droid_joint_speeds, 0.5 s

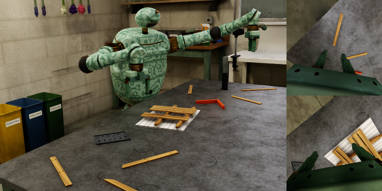R joints 97 60 -69 102 135 -130 87, 532 -339 891, 0 0 -100, 0 100 0, 110. L joints 125 54 -84 51 147 -150 117, 580 520 1027, 0 0 -100, 85 -53 0, 44. Torso joints 178. Base. Camera 1852 -1228 1314, -79 55 -26, 58 81 -4

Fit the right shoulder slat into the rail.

[0.00, 0.00, 0.00, 0.00, 0.00, 0.00, 0.00, 0.00, -0.24, 0.12, 0.12, 0.21, -0.24, 0.28, -0.13, 0.60, 0.000, 0.000, 0.000, 0.000]
